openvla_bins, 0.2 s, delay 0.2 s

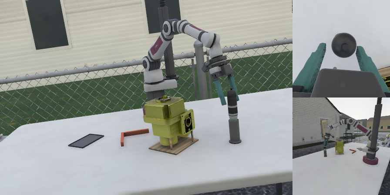R 326 10 1202, 28 96 -5, -87 23 -44, 55. Camera 1258, -14 -96 -23

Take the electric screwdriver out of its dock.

130 133 125 129 128 129 48
